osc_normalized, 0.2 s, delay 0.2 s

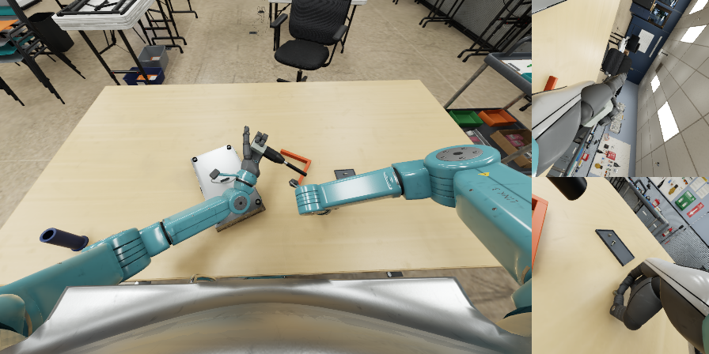R 381 -220 756, 2 -6 -100, 33 -94 6, 0, tips 18 38 105, 20 52 108, 6 45 62. L 531 -9 990, 38 -47 80, -87 11 48, 0, tips 66 -94 80, 22 -43 78, 5 -40 76. Base. Head -1 58. Camera 131 -2 1368, 53 -1 -85, -2 -100 0

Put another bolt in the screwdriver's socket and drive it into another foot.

[0.000, 0.000, 0.000, 0.000, 0.000, 0.000, 1.00, 0.001, 0.010, -0.001, 0.003, -0.017, -0.006, 0.000, 0.000, 0.000, 0.000, 0.000, 0.000, 0.000, 0.000, 0.000, 1.00, 0.000, 0.000, 0.000, 0.000, 0.000, 0.000, 0.000, 0.000, 0.000, 0.000, 0.000, 0.000, 0.000, 0.000]
